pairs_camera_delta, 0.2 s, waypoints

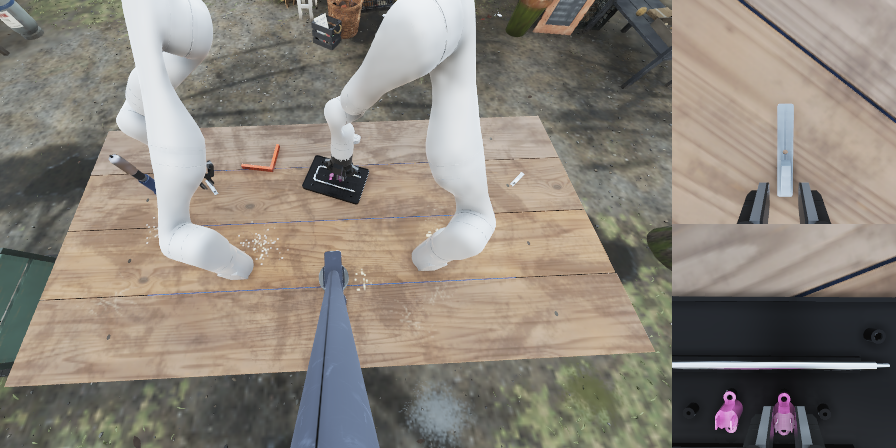R 19 -192 885, 0 36 93, 95 29 -11, 14. L -497 -158 856, 0 36 93, 78 -59 23, 21. Camera 800, 0 -36 -93

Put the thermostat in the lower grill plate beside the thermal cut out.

R: position x=+0 y=+1 z=+2 rotation rx=+0.3 ry=-0.3 rz=+0.3 grip=-14 | L: position x=+0 y=+0 z=-1 rotation rx=+0.0 ry=+0.1 rz=+0.2
